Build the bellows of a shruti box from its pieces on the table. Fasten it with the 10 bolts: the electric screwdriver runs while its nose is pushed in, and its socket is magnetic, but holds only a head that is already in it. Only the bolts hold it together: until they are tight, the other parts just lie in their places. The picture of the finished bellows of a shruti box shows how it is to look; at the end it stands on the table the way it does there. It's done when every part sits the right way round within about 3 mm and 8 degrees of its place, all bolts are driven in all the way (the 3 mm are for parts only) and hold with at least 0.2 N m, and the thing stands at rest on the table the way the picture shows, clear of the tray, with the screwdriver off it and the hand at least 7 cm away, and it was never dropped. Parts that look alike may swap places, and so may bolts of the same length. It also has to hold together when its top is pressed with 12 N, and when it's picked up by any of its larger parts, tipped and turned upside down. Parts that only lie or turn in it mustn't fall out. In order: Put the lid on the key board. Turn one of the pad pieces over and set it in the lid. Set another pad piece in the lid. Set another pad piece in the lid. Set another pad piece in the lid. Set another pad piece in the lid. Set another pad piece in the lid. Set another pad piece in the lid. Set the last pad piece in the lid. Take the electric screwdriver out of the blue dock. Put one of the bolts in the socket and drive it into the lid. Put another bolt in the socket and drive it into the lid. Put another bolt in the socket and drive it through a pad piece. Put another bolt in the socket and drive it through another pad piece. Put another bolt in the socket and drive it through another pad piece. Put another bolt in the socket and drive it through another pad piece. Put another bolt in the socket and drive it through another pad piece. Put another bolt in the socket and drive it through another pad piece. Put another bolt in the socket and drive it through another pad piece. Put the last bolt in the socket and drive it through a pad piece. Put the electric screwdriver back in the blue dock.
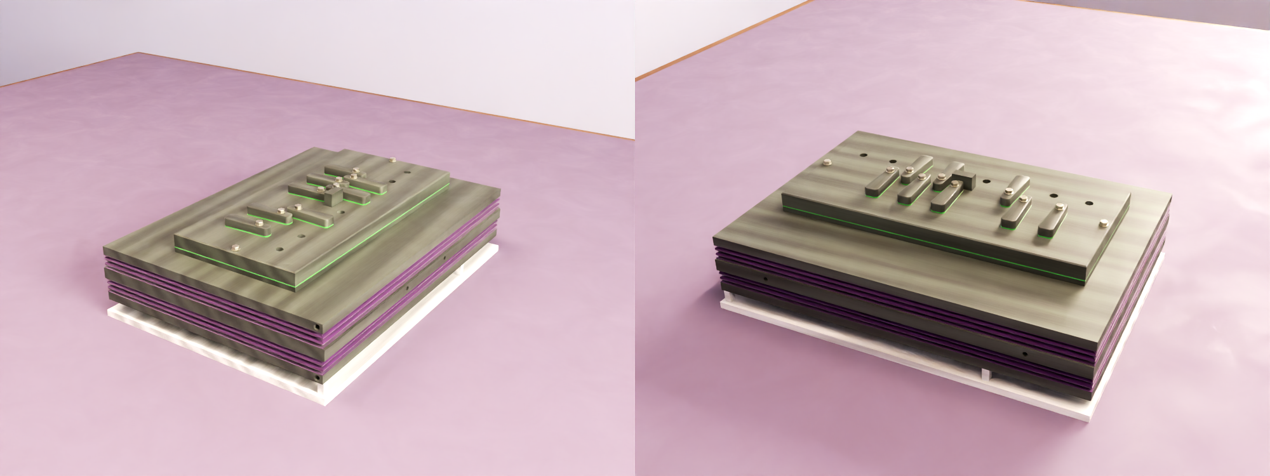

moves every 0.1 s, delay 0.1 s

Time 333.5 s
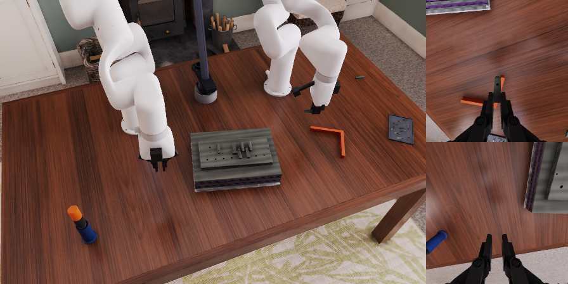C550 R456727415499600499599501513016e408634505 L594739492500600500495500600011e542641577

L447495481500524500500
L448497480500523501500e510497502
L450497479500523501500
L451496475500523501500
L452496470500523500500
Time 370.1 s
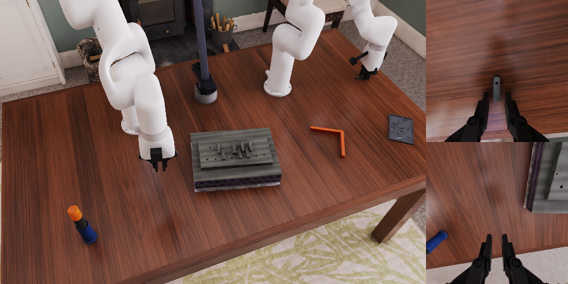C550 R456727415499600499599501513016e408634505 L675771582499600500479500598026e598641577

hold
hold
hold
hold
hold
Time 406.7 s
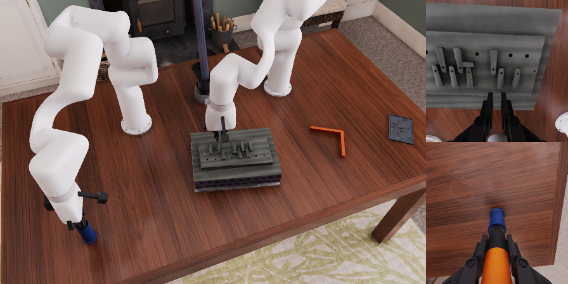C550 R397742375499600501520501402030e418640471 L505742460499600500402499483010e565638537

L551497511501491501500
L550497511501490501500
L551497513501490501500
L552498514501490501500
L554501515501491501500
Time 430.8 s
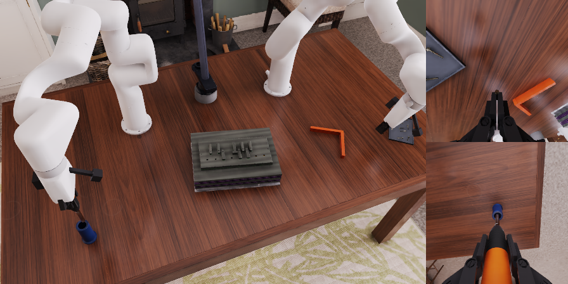C550 R401714376500600500522500403030e416637480 L658756483468594505426478436002e605647538

R546488519500491500500 L450487479490522513500
R550492522501490500500 L450487480489522513500
R551494523501490500500 L449488480488522513500
R551495522500490500500 L450489481487521513500
R551496519500490500500 L449490480486520513500
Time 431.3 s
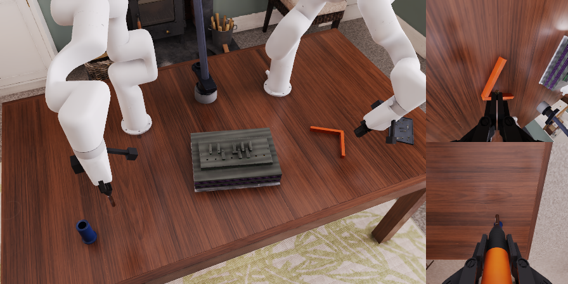C550 R424709387499600501538501407030e416634492 L632750472450586504416452476002e601644538

R552495520500489500500 L448491479485520513500
R551494522500489500500 L448491480484520512500
R549492522500490499500 L450492482483519512500
R549493523501490499500 L449493482483518512500
R550495524501490500500 L449494480483517512500
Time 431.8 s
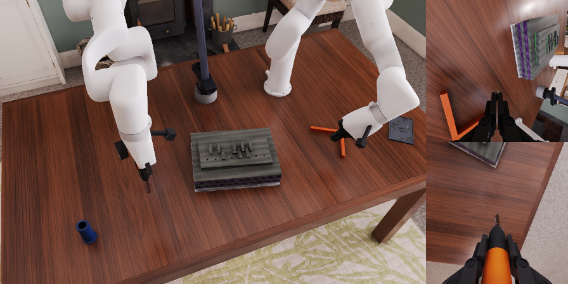C550 R448706397499600500553500415030e415633498 L608746463435576503426435517002e598643538

R552494522500490500500 L448494479482517512500
R552496522500490500500 L449494479481516512500
R552496522500490499500 L449493480480515512500
R554496523500489500500 L448494480479514512500e506505494
R554495522500490500500 L450494481478513512500
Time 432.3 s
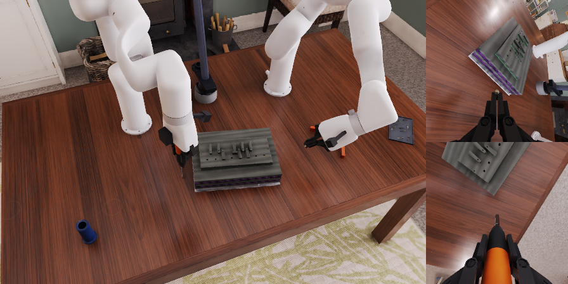C550 R477704411500600500569500427030e417633499 L579742451420560502454436562002e599645534

R555494523500490500500 L451494481478512511500
R553494521500490499500 L449494481478512511500
R555494521500490499500 L447494480477511511500
R553494520500490500500 L448495479476510511500
R543494518500491500500 L451497479477508511500
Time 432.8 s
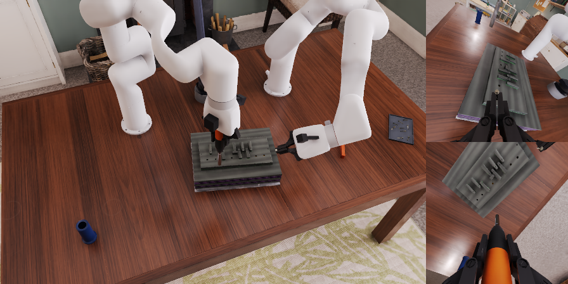C550 R505702423500600500581500441030e425634494 L552739441410543500481462590002e602650528

R536495516500493499500 L450499480477508511500
R524496511500495499500 L452501482479506509500
R512498505 L458502485482504507500
L465502491488503505500
L477501494493501503500
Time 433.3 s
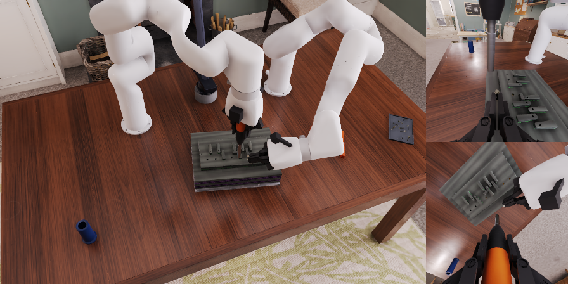C550 R518700428500600500586500449030e431636490 L528739432404528499498495600002e606660518

R500499500 L487500496
L493501500
hold
hold
L500500500
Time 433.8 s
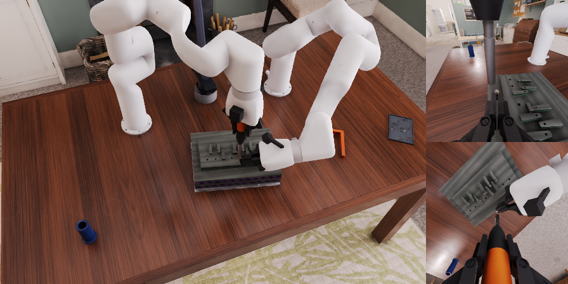C550 R519700428500600500586500449030e431636490 L523739430403526498498500600002e605662515

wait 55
R501501501
R501503503
R502504504
R502503504
R502502504
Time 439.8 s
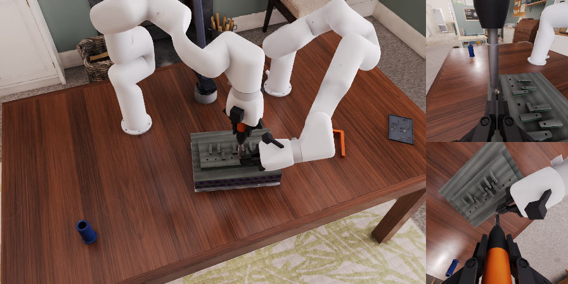C550 R519701430500600500586500449030e431636490 L523739430403526498498499600002e605662515

R501504503
R501504501
R500504500
hold
R500501500
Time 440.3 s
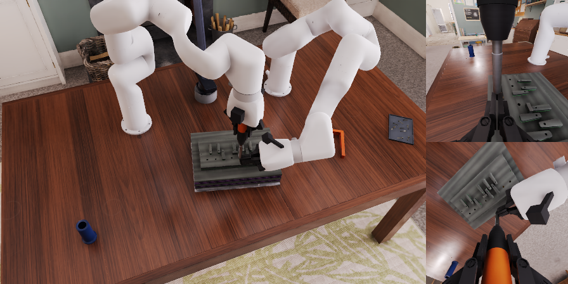C550 R519704430500600500586500449030e431636490 L523739430403526498498499600002e605662515

R500501500
R500502500
R500502500
R500499500 L500499500
hold
hold
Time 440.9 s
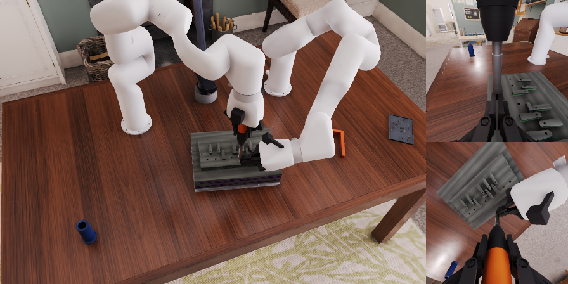C550 R520704430500600500586500449030e431636490 L523739430404526498498499600002e605662515

hold
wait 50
R500499500500501500500
R500499500500507500500
R500500500500512500500
R500500500500498500500
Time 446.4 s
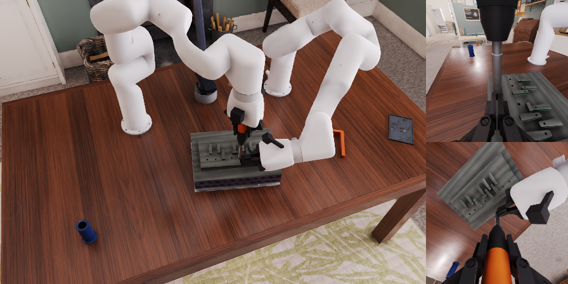C550 R520704430500600500585500447030e431636490 L523739430404526498498499600002e605662515

R500500500500478500500
R500500500500465500500
R500500500500462500500
R500500500500461500500
R500500499500462500500
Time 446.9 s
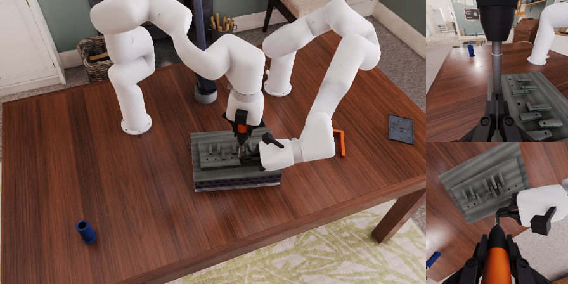C550 R520704430500600500596500472030e431636490 L523739430404526498498499600002e605662515

R500500499500461500500
R501500500500462500500
R501499500500462500500
R501499500500464500500
R500499500500479500500
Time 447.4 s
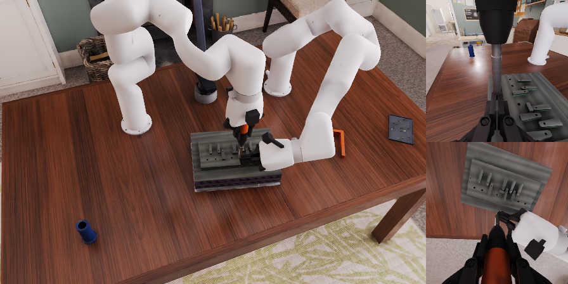C550 R520704430500600500589500547030e432636490 L523739430403526498498500600002e605662515

R500500500500497500500
R500500500500507500500
R500501500500508500500
R500500500
R500499500
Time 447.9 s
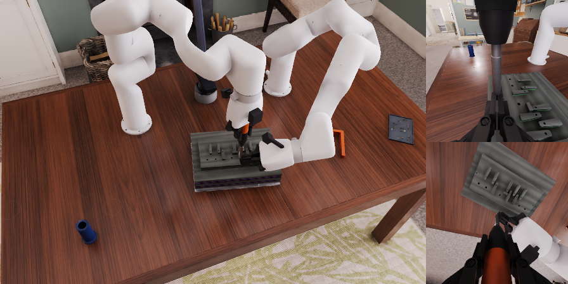C550 R520704430500600500582500557030e432636489 L523739430404526498498499600002e605662515

R500498500
hold
hold
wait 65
L500501500500500500514
L500501500500500500510
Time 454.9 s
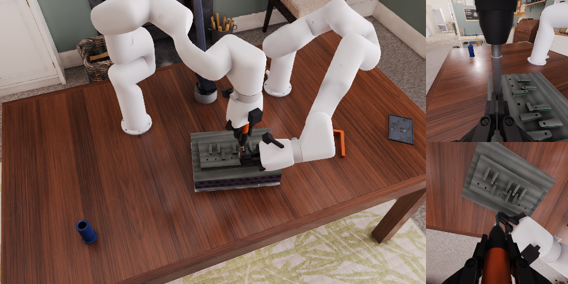C550 R520704430500600500583500555030e432636489 L523739430403526498498499600002e605662515

hold
hold
hold
hold
R496500502 L501499500
R491502505 L503499500
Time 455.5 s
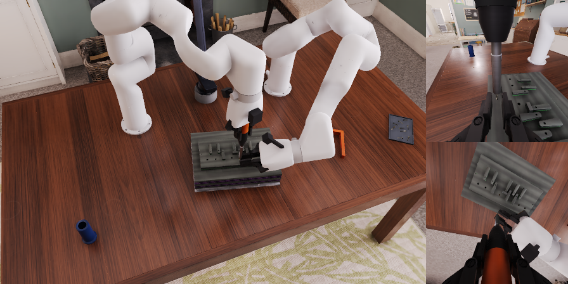C550 R520704430500600500583500555030e432636490 L523739430403526498498499600016e605662515

R481504510 L509499501501499499500
R470507514 L518499502504499498500
R461508519 L529498505509497497494
R456510522500501500500 L539499509515496494500
R456510524 L544499513520494492500
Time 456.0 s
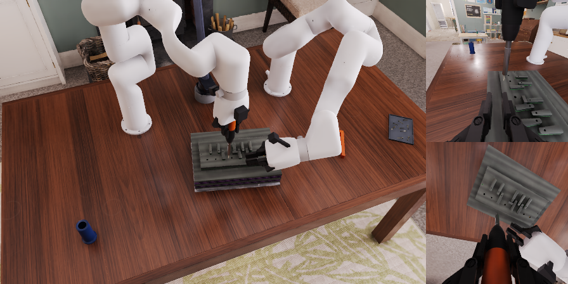C550 R510706435500600500583500555030e423634499 L528739431404528498496496600016e606659518

R456510523 L547501514523492491500
R464509520e476505533 L548503515524490491500
R473511514500500500500 L550502516525489490500
R485511508 L550502517525489490500
R493509503 L550503518525488490500
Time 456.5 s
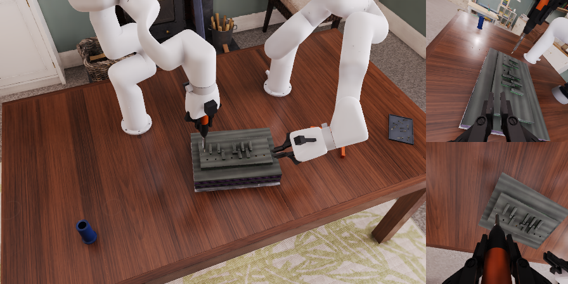C550 R489712446500600500584500554030e408635516 L552739438409542497479461589010e602650528

R498505502 L551505519525487489500
L551504517523486489500
R500500500 L551504517522485490500
L552507517522484490500
L550508518521484489500
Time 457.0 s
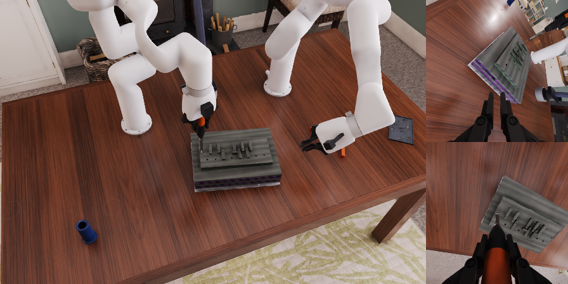C550 R486715447500600500584500555030e407635517 L581741449420560498448433553010e599645534

L550507518521483489500
L550506517520482489500
L549509517519482490500
L549509516518481489500
L548510518518479489500
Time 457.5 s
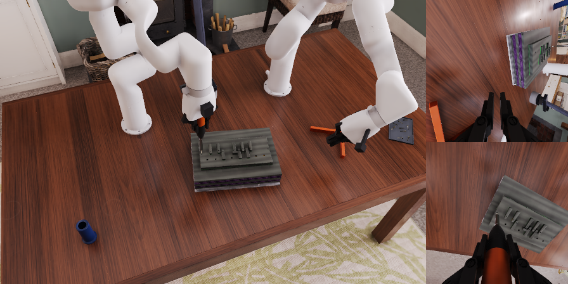C550 R486715447500600500584500555030e407635517 L606745458433574499426433507010e599644536

L547509519517479489500
L548508519516478489500
L550509519515478489500
L550510519514478489500
L550510518513477489500
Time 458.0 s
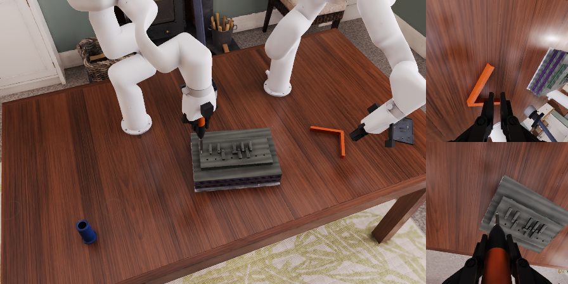C550 R486715447500600500584500555030e407635517 L632750468447585500423452458010e601645537

L550513517513476489500
L549513514512476489500
L547513513510476489500
L548513515509475488500
L550513516509474488500
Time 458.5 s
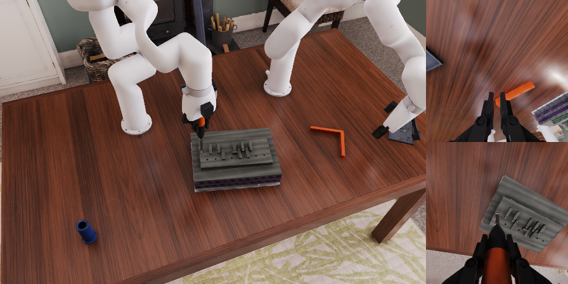C550 R486715447500600500584500555030e407635517 L657756477464593501443479421010e606648535

L547512515508475489500
L544514515506477490500
L537515512504481491500
L527514509503486493500
L514511504502492496500
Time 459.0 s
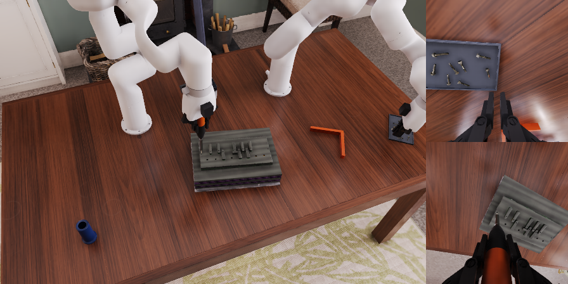C550 R486715447500600500584500555030e407635517 L681763485481598502480498402010e611653532

L506507502501496498500
L503503500
hold
hold
hold
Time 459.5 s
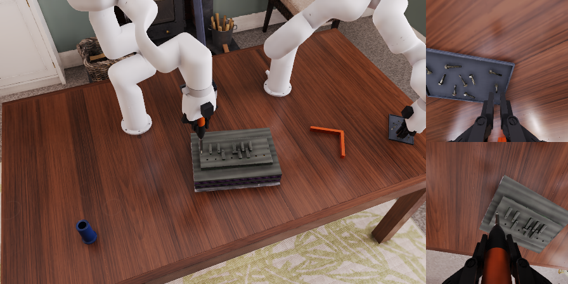C550 R486715447500600500584500555030e407635517 L685766487484599502488500401010e613655531

hold
hold
hold
hold
hold
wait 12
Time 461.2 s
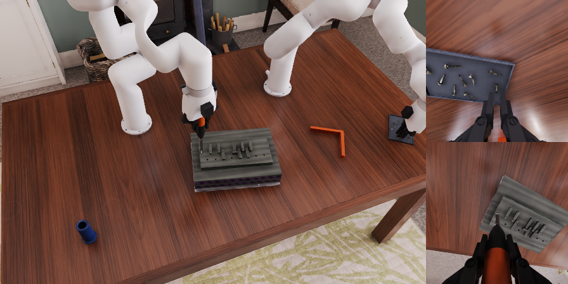C550 R486715447500600500584500555030e407635517 L685766487484599502488500401010e612655531

hold
hold
hold
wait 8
L500501501
L500502502
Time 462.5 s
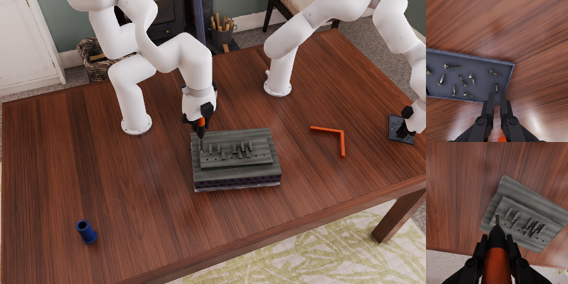C550 R486715447500600500584500555030e407635517 L685766487484599502488500401010e612655531

L500504503500499500500
L500505502
L500506501
L500505500
L500503500
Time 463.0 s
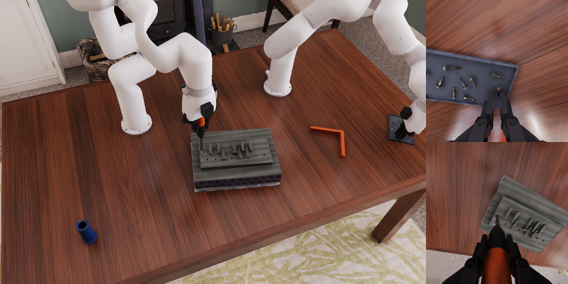C550 R486715447500600500584500555030e407635517 L685769488484599502488500401010e613656531

L500501500
L501501501
hold
L500502502
L500501501
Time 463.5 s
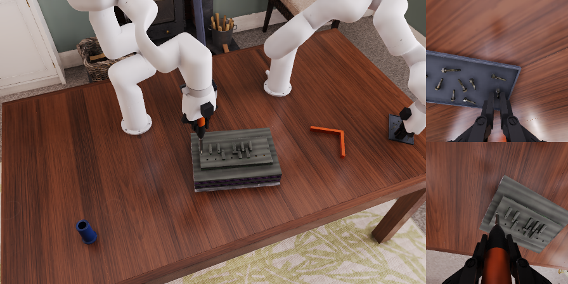C550 R486715447500600500584500555030e407635517 L685769488484599502488500401010e613656530

L500502501
hold
L500503500
L500503500
L500504500
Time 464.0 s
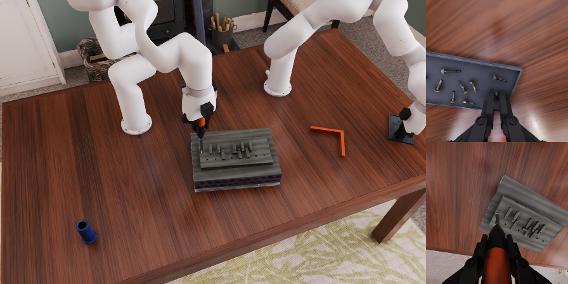C550 R486715447500600500584500555030e407635517 L685770488484599502488500401010e614656530

L500500500
hold
hold
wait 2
L500500500500500500490
hold
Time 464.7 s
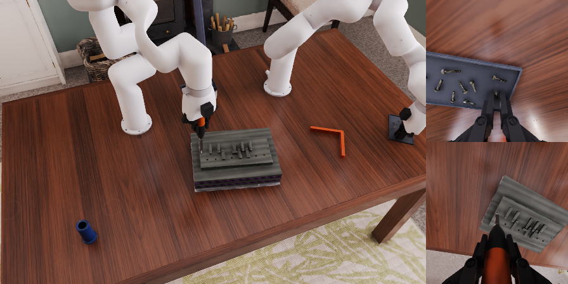C550 R486715447500600500584500555030e407635517 L685770488484599502488500401010e614656530

hold
hold
hold
hold
hold
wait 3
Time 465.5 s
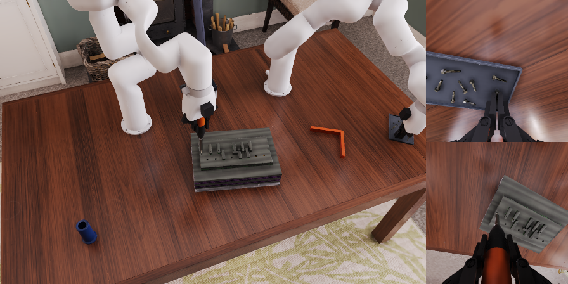C550 R486715447500600500584500555030e407635517 L685770488484599502488500401002e614656530

hold
hold
hold
hold
hold
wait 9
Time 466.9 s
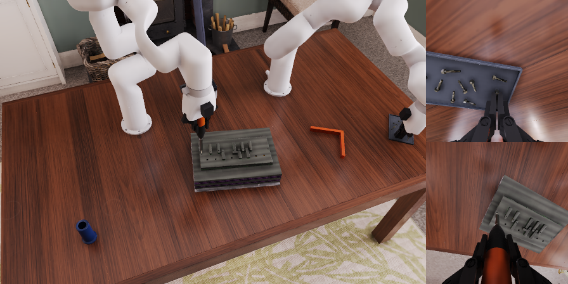C550 R486715447500600500584500555030e407635517 L685770488484599502488500401002e614656530

hold
hold
hold
hold
hold
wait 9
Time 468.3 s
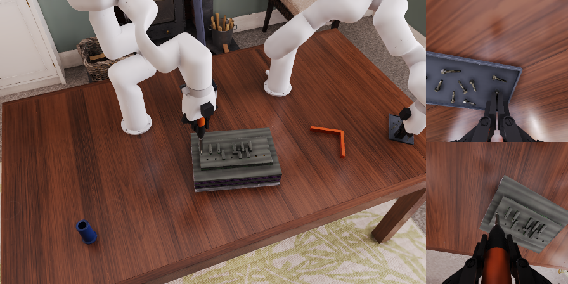C550 R486715447500600500584500555030e407635517 L685770488484599502488500401002e614656530

hold
hold
hold
hold
hold
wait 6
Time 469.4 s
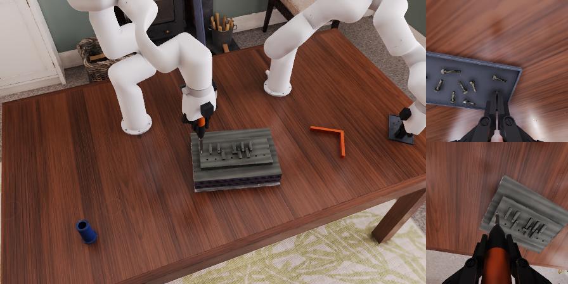C550 R486715447500600500584500555030e407635517 L685770488484599502488500401002e614656530

hold
hold
hold
hold
hold
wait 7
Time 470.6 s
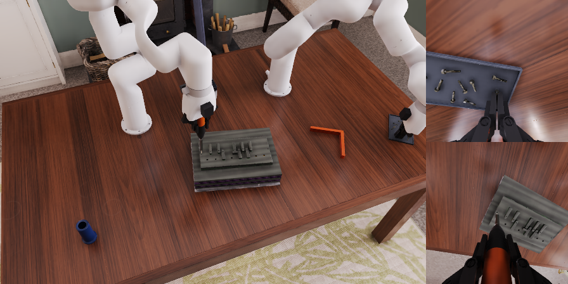C550 R486715447500600500584500555030e407635517 L685770488484599502488500401002e614656530

hold
hold
hold
hold
hold
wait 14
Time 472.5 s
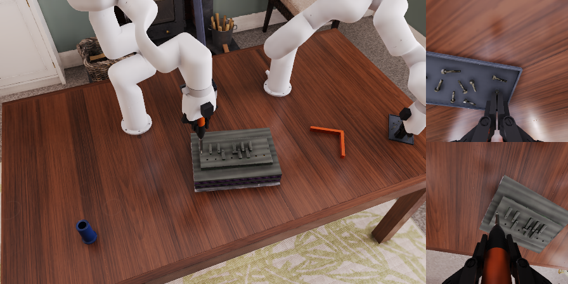C550 R486715447500600500584500555030e407635517 L685770488484599502488500401002e614656530

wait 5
R499500500
R499501501
R498502501
R499502501
R500502500
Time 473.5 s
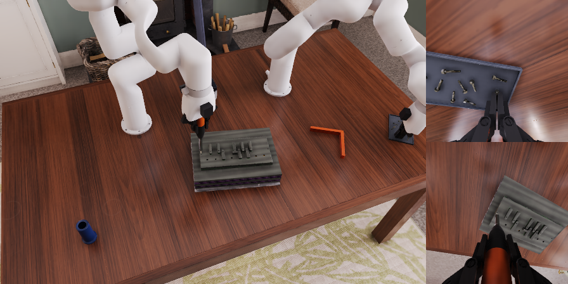C550 R486716447500600500584500555030e407635517 L685770488484599502488500401002e614656530

R500502500
R500503500
R500502500
R500502500
R500502500
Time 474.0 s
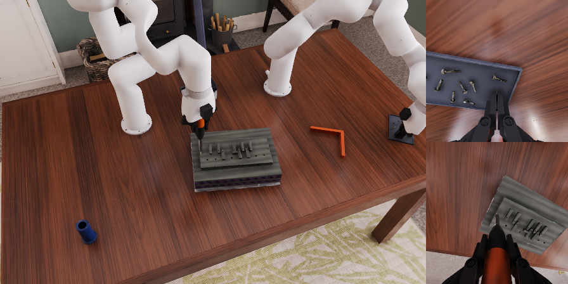C550 R486718447500600500584500555030e407635517 L685770488484599502488500401002e614656530

R500502500
R500502500
R500503500
R500503500
R500502500
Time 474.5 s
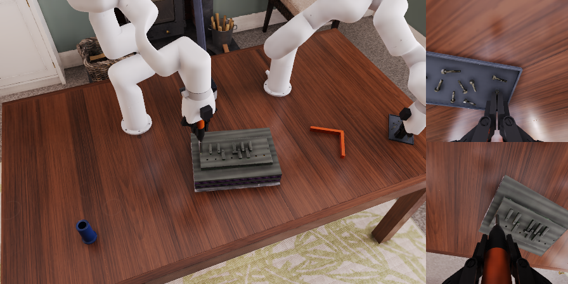C550 R486719447500600500584500555030e407635517 L685770488484599502488500401002e614656530

R500501500
R500502500
hold
R500501500
R500501500
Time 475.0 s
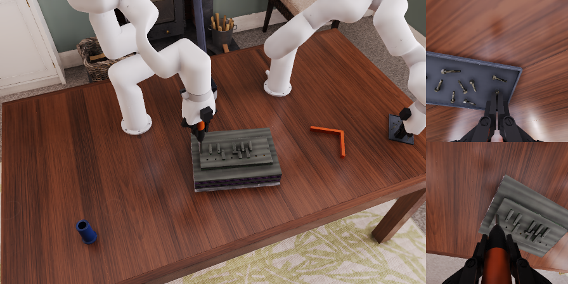C550 R486720447500600500584500555030e408635516 L685770488484599502488500401002e614656530

R500501500
R500499500
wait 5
R500500500
R499501500
hold
hold
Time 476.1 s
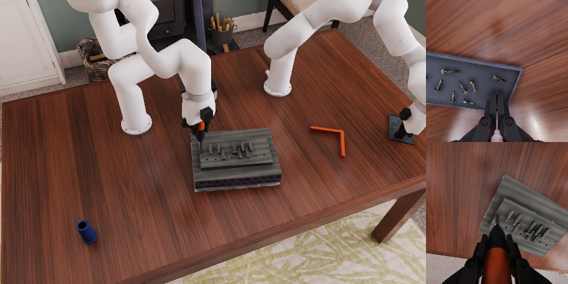C550 R486721447500600500584500555030e408635516 L685770488484599502488500401002e614656530

hold
hold
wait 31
R500502501
R500503501
hold
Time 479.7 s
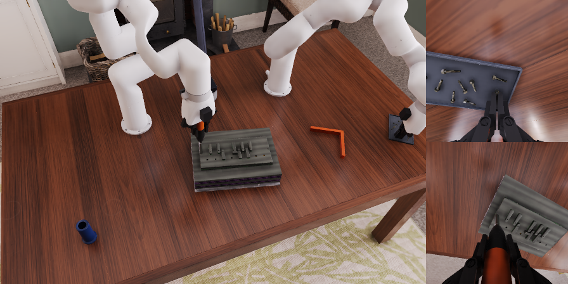C550 R486721447501600500584500555030e407635517 L685770488484599502488500401002e614656530

R499503501
R498504501
hold
R498504501
R498504502
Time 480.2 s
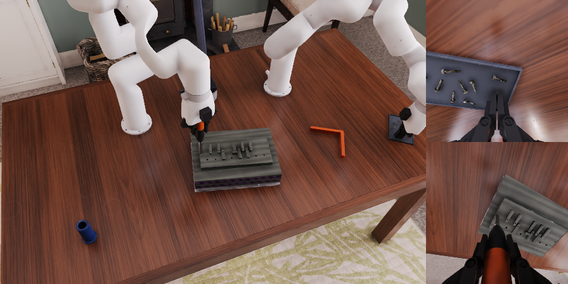C550 R486721447501600499584499555030e407635517 L685770488484599502488500401002e614656530

hold
R498504501
R498505501
hold
hold
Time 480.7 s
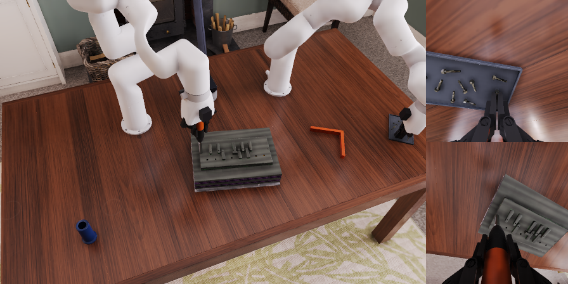C550 R485721447502600499584499555030e407636517 L685770488484599502488500401002e614656530

hold
R498505501
hold
hold
R498505501
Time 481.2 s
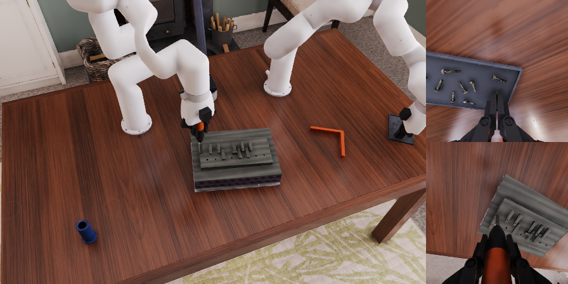C550 R485721447502600499584499555030e407636517 L685770488484599502488500401002e614656530

hold
hold
R498505501
hold
R498506501
